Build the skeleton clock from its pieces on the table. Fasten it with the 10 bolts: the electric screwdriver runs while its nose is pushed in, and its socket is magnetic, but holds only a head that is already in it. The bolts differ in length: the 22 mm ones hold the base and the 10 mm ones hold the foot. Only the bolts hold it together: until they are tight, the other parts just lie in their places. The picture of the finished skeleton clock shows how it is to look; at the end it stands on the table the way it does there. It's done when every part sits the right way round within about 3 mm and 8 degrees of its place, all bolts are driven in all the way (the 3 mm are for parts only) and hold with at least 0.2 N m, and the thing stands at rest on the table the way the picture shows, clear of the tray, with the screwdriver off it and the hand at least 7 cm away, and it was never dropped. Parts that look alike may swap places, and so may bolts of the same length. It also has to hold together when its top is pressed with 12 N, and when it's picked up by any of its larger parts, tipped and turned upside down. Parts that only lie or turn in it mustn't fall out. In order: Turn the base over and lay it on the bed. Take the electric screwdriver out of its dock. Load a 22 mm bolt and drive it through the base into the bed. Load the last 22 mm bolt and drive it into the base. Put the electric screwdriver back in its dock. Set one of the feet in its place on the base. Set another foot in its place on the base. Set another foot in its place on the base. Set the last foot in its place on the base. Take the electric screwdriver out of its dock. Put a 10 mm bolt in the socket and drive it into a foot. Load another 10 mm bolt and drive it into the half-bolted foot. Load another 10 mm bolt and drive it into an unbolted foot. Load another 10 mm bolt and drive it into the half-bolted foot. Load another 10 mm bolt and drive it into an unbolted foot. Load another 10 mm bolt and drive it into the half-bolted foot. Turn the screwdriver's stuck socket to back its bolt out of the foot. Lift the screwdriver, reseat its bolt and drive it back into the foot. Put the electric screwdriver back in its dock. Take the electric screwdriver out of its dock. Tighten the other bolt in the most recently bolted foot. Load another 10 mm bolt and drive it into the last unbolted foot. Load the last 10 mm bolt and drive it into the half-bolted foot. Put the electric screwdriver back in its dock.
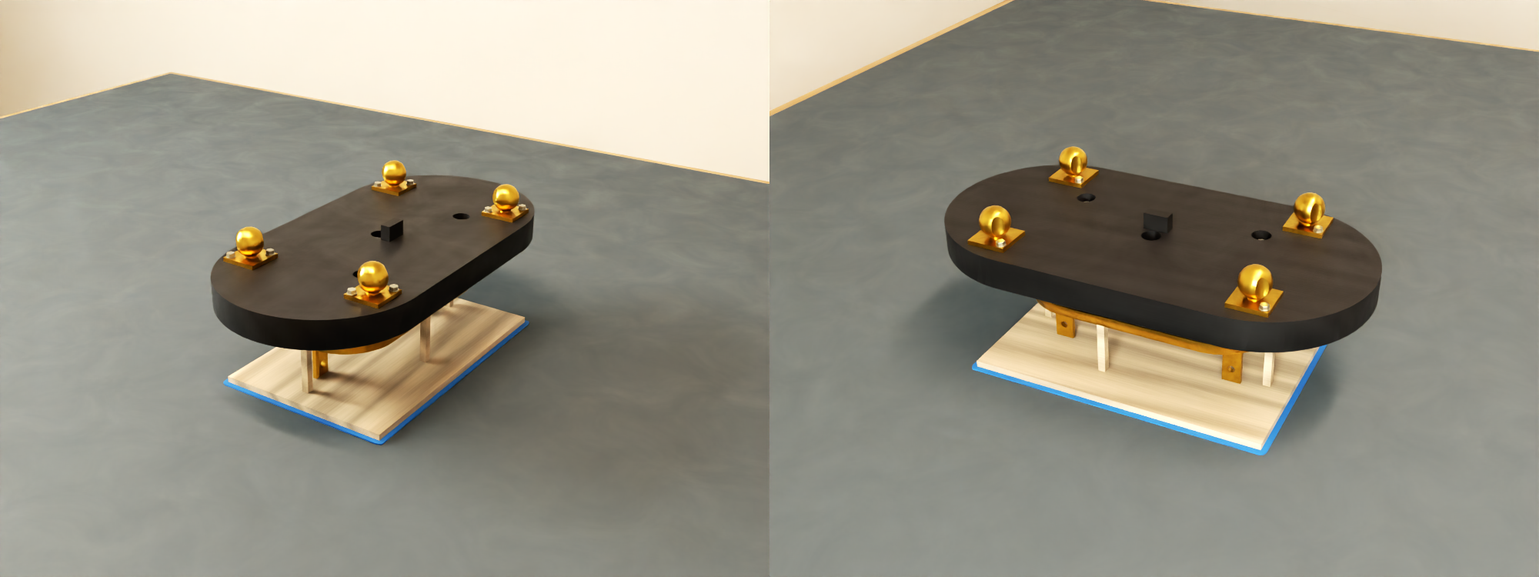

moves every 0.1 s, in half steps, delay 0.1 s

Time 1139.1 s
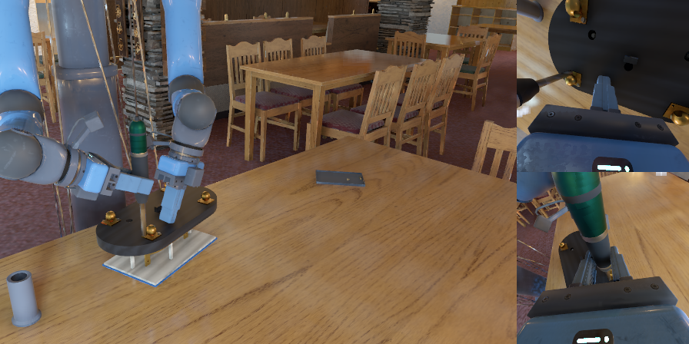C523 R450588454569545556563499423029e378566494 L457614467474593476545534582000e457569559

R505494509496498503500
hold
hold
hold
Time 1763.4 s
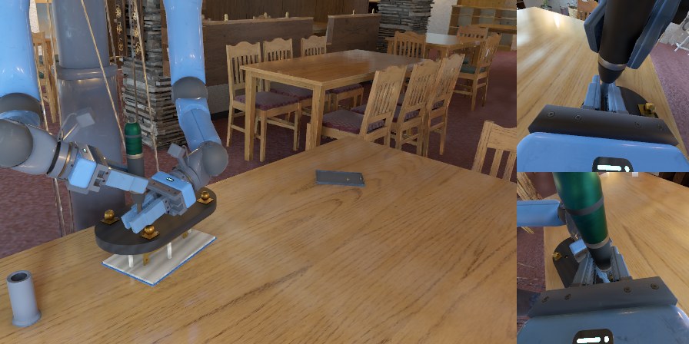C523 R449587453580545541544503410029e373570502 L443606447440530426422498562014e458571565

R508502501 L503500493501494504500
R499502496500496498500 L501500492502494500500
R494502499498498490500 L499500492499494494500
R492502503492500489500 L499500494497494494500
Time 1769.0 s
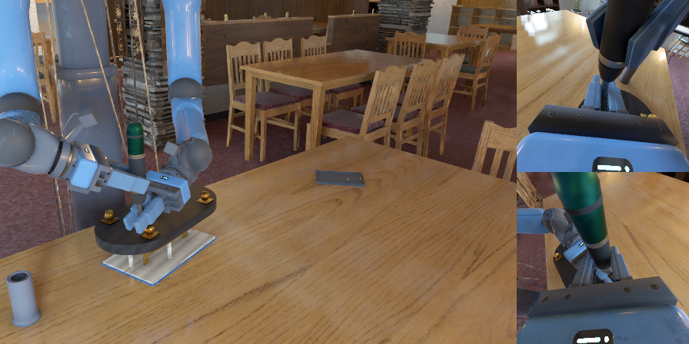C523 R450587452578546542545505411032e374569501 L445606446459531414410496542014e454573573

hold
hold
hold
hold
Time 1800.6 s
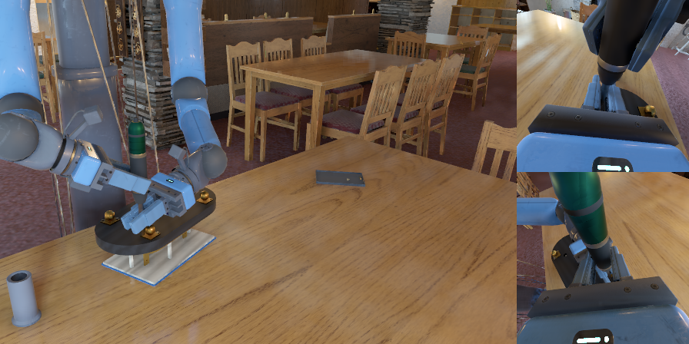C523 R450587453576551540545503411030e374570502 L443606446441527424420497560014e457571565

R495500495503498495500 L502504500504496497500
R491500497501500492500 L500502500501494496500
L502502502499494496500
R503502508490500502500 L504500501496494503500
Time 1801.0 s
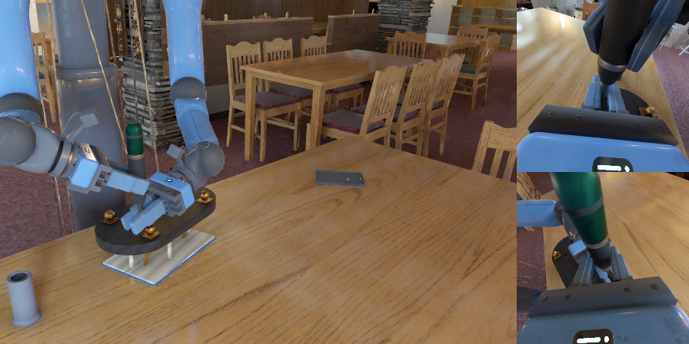C523 R450587452577548541545504411030e374569501 L443606446444530423419497558014e457571566

R507502507491500505500 L504500501497494505500
R502500500498500500500 L502500500500496502500
R495502497503500493500 L502502498504494497500
R493502495503500491500 L500502498503496495500
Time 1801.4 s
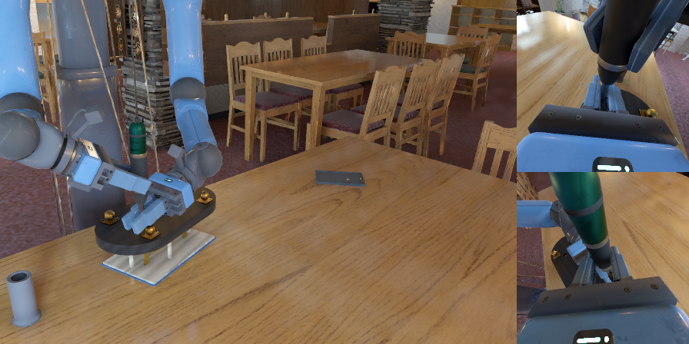C523 R450587453576550540545504411030e374570502 L444606446447528420416496555014e456571568

R496502499497498494500 L502500500500494498500
R503500506492498501500 L502498502494494503500
R505500507490500503500 L504500501495494505500
R502500502498502500500 L502500500502496502500
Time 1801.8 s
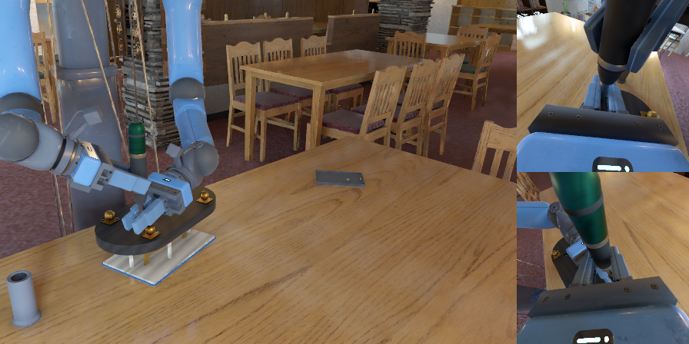C523 R450587453576551540545503411030e374570501 L444606446450527418414496551014e455572569

R495498497503498493500 L502502500504494497500
R491500497502498490500 L502502500501494496500
R496500501497500492500 L502502500499494496500
R503500506492500501500 L504500501496494503500
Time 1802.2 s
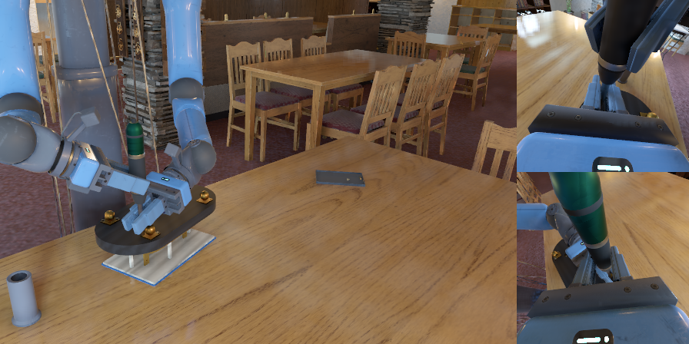C523 R450587452577548542545504411030e374569501 L444606446453530417412497548014e455572570

R505500505493500505500 L504500501497494505500
R502502500498500500500 L504502499502494502500
R497500496503500495500 L502502498504496497500
R493500497501500494500 L502502498502494498500
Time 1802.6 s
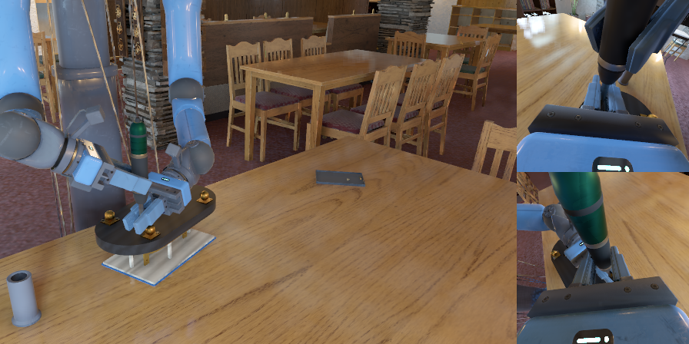C523 R450587453576550541545504411030e374570501 L444606445457528415410496544014e454572572

hold
R500502502
R500502502500500500500 L502500500500498502500
hold
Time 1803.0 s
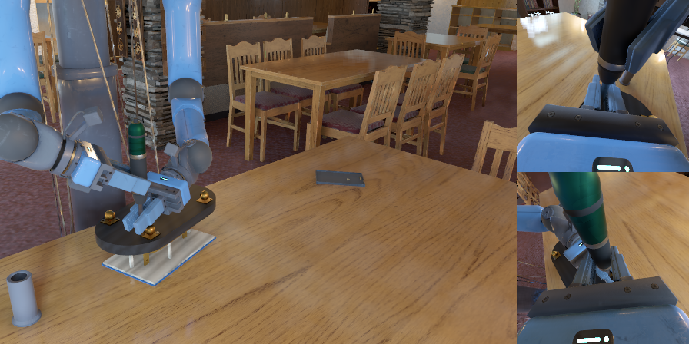C523 R450587452576550541545505411030e374569501 L445606445458529414410496543014e454572572

hold
R500502502498500498500
hold
hold
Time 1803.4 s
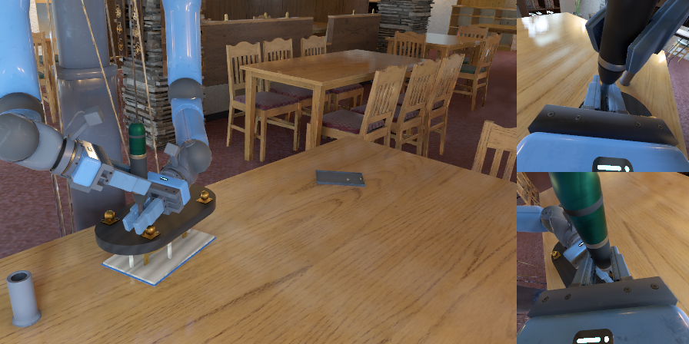C523 R450587452576550541545505411030e374569501 L445606445459529414409495542014e454573572

hold
hold
R498502500
hold
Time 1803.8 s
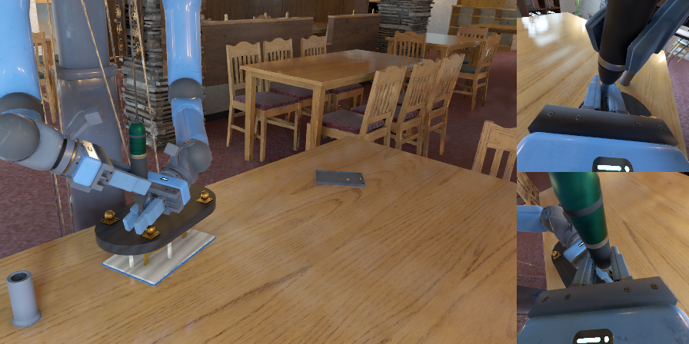C523 R450587452576550541545505411030e374569501 L445606445458529414409495542014e454573572

hold
hold
hold
hold
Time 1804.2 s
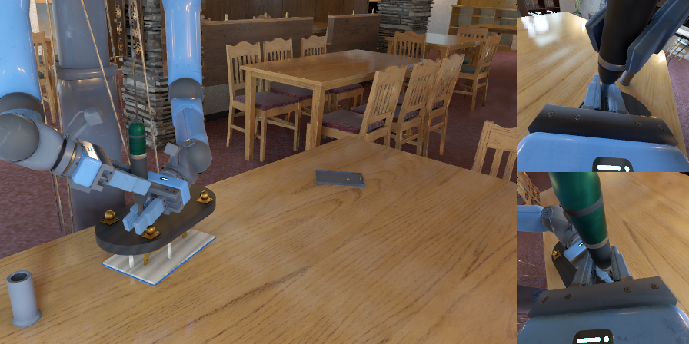C523 R450587452576550541545505411030e374569501 L445606445458529414409495542014e454573572

hold
hold
hold
hold
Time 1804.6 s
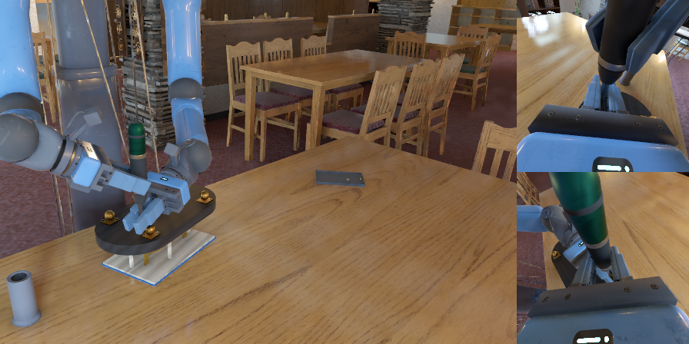C523 R450587452576550541545504411030e374569501 L445606445459529414409496542014e454573572

hold
hold
hold
hold
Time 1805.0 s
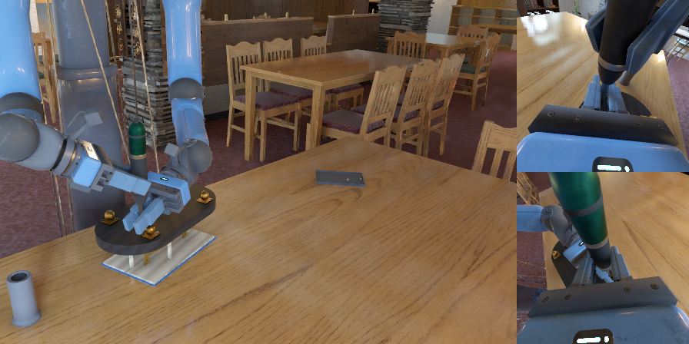C523 R450587452576550541545505411030e374569501 L445606445458529414410495542014e454573572

hold
hold
hold
hold
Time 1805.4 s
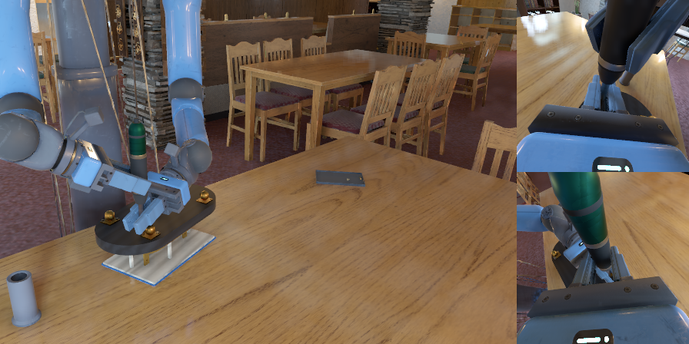C523 R450587452576550541545505411030e374569501 L445606445458529414410495542014e454573572

hold
hold
hold
hold
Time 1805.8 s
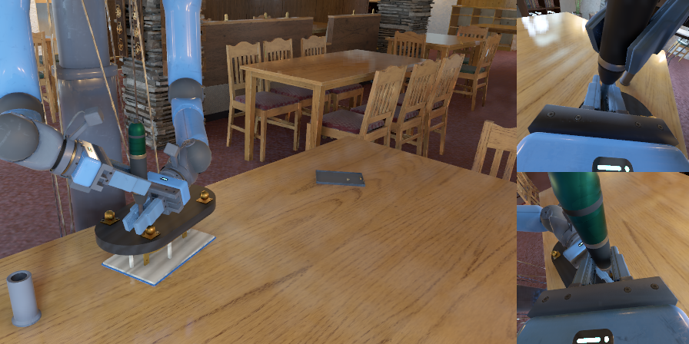C523 R450587452576550541545505411030e374569501 L445606445459529414409496542014e454573572

hold
L500500500500498500514
R498498502 L500500500500498500505
hold
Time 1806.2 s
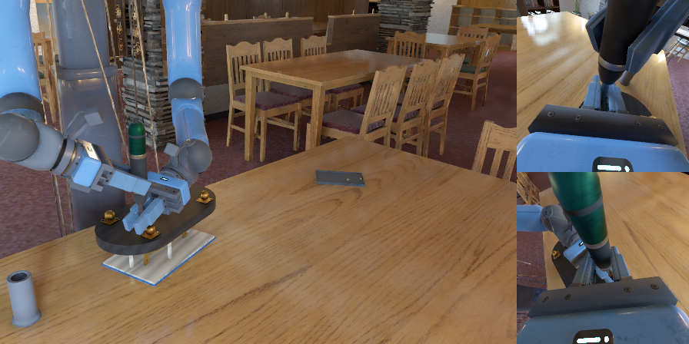C523 R450587452576550541545505411030e374569501 L445606445458529414409495542014e454573572

R500496500 L498500500500510500500
L492500503500526500500
R498494500 L491498507500536500500
R498494500498500498500 L491498509500538500500
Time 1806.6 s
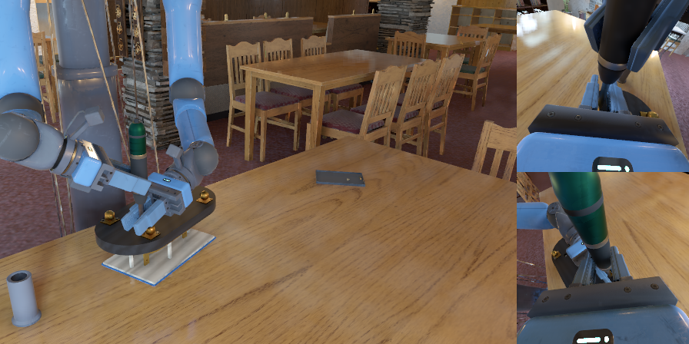C523 R450587452576551541545505411030e374569501 L444606446448529420415496553019e455572570

L491498509500538500500
L491498507500540500500
R498494500498500498500 L491498507500540500500
L491500509502538500500
